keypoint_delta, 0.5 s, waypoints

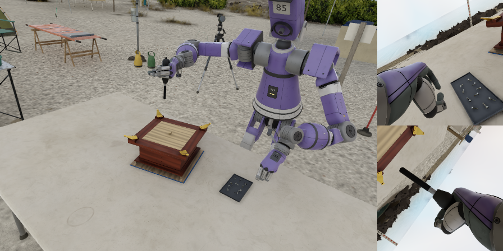R -136 337 1036, -94 5 -34, 34 7 -94, 0, tips 16 36 123, 18 44 123, 6 43 74, -10 39 72. L 344 670 786, -19 98 2, 60 10 79, 3, tips 18 -34 107, 18 -60 107, 7 -43 74, -10 -40 66. Base. Camera 763, 4 49 87, 100 -7 0

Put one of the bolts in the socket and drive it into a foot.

R500499500501501501501501501t514535482i505476485m500500497r500502494 L488532519503499510497500503t500500500i500500500m500500500r500500500 B500500500
